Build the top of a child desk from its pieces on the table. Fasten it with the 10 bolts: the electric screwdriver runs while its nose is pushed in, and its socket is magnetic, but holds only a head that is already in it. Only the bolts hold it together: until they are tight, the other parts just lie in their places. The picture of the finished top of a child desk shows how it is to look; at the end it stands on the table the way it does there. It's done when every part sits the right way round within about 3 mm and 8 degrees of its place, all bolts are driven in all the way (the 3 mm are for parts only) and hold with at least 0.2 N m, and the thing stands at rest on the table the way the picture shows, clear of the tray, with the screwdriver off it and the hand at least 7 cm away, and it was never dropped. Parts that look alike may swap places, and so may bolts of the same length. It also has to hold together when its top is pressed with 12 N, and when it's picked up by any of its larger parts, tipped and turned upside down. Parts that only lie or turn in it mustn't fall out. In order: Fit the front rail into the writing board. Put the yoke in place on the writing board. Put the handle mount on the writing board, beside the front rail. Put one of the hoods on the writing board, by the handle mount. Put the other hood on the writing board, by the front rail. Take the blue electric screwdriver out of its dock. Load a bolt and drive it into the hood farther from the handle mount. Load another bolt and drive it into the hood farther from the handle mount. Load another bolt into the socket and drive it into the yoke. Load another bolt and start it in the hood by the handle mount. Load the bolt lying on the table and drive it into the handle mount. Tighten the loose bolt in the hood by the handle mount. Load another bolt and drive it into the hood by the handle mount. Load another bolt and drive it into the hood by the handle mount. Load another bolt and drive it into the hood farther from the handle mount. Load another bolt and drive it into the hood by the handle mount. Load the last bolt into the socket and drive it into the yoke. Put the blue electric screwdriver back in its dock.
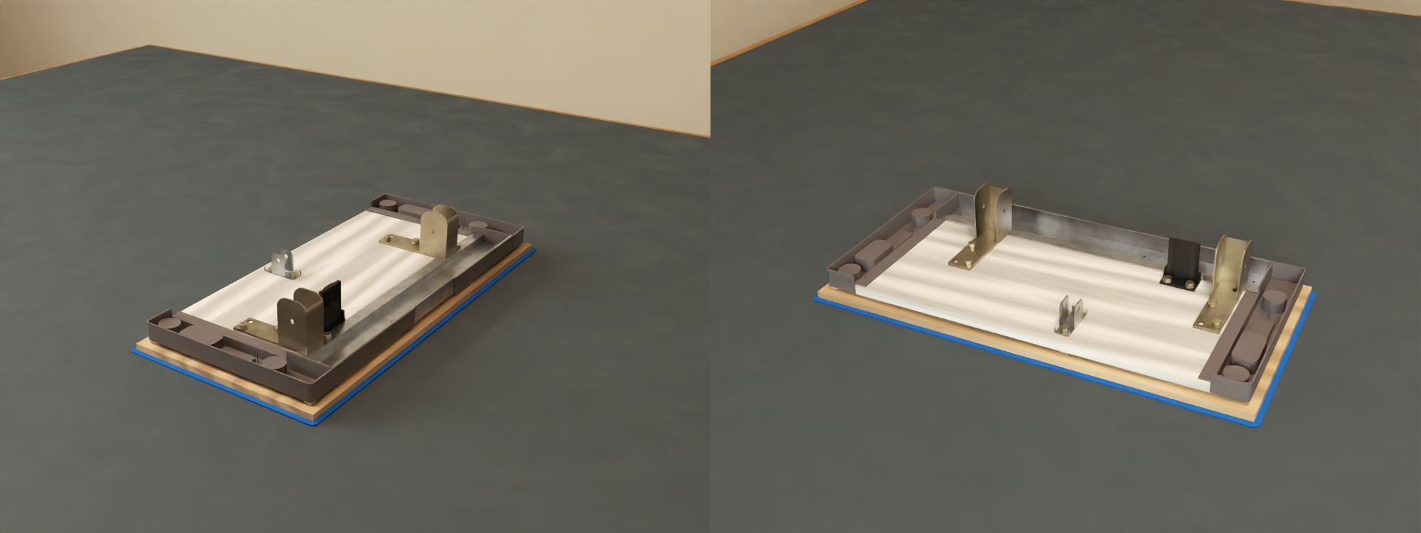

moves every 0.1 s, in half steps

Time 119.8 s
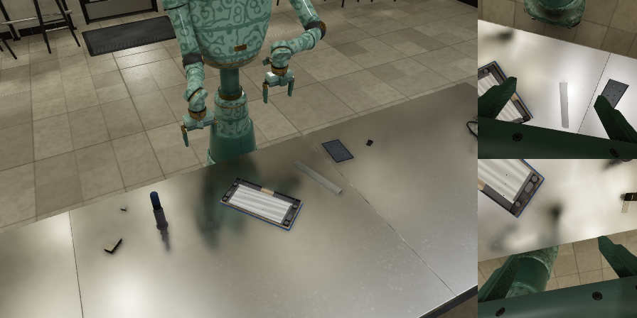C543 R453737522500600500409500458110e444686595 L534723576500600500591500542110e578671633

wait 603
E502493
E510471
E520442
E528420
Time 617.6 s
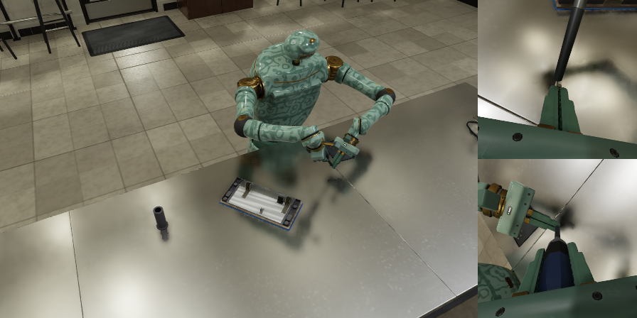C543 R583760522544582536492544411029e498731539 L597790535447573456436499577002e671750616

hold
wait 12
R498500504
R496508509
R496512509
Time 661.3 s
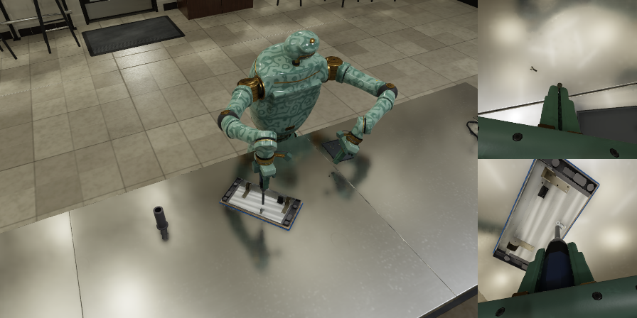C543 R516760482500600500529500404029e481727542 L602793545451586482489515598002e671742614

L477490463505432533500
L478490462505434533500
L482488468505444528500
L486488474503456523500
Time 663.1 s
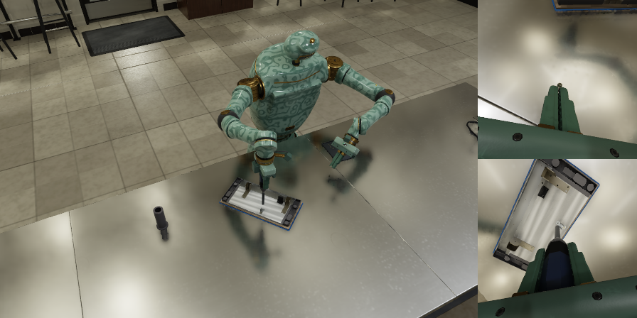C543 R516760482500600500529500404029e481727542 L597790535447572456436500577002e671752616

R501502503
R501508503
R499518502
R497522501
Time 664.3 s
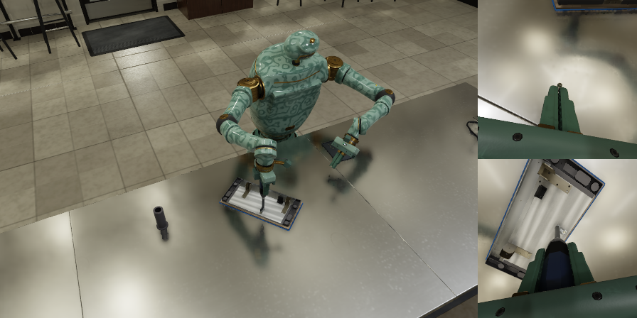C543 R516769482500600500529500404029e479732542 L597790535447572456436500577002e671752616

R499504502
hold
hold
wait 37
R497502501
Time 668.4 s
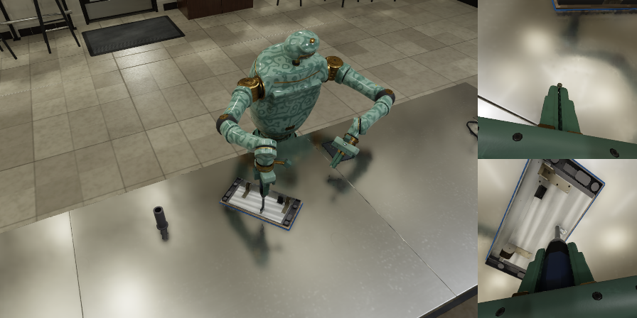C543 R516769482500600500529500404029e479732542 L597790535447572456436500577002e671752616

R498496499
R498490499
R499480502
R498470504
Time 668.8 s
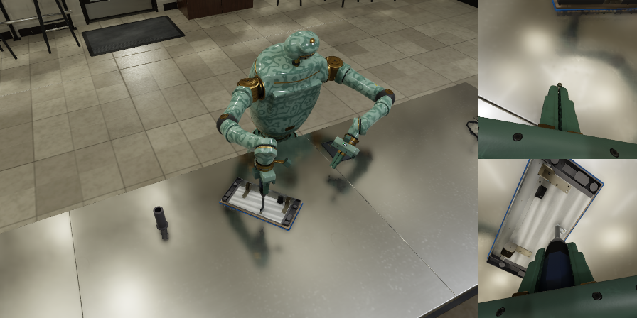C543 R516767482500600500529500404029e480731542 L597790535447572456436500577002e671752616

R500464504
R500468504
R501474503 L499500502
R501482503
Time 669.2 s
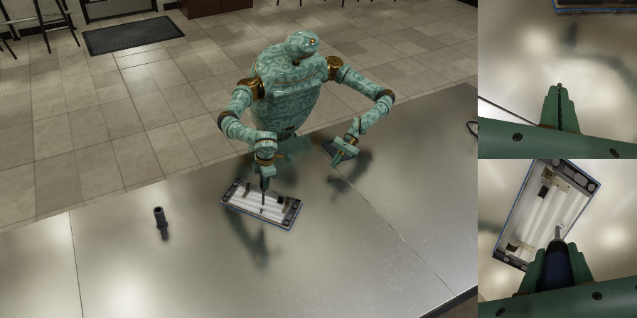C543 R516761483499600500529500404029e481727542 L597790535447572456436500577002e671752616

R499490502
hold
hold
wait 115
R501496503
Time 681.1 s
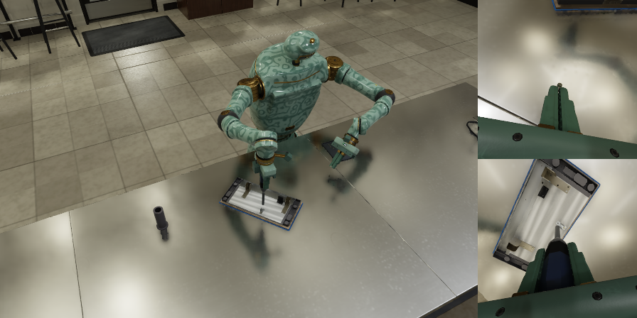C543 R516761483499600500529500404029e481727542 L597790535447572456436500577002e671752616

R506494505
R518492513501500498500
R534490522506500492500
R550490531510500487500
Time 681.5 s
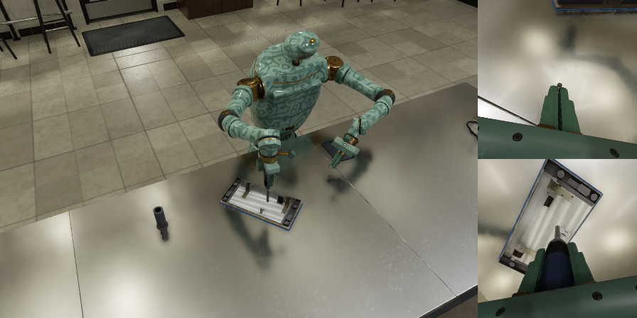C543 R522760486503600503529502404029e481726542 L597790535447572456436500577002e671752616

R569490542514500484500
R583490550514500482500
R585490554514500482500
R585492556515500481500
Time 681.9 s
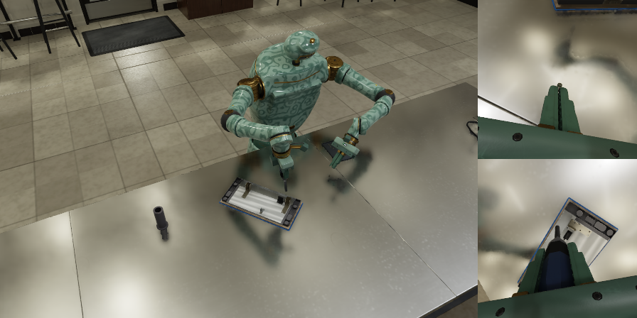C543 R539758496516598513529508405029e484726542 L597790535447572456436500577002e671752616

R590494558516500479500
R591494556515500481500
R587492555515500481500
R585490554515500481500
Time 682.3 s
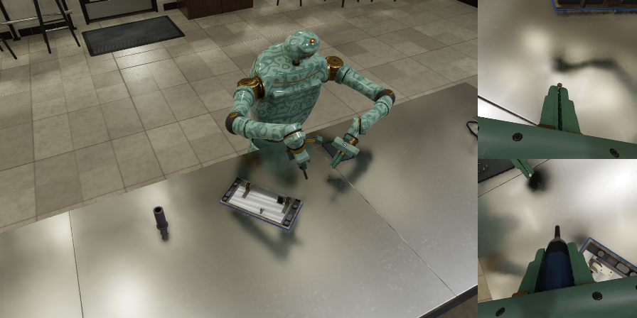C543 R559758508530592524531515406029e489728540 L597790535447572456436500577002e671752616

R585492554516500479500
R584494551515500481500e528512495
R575496547514500484500
R563500541510500487500
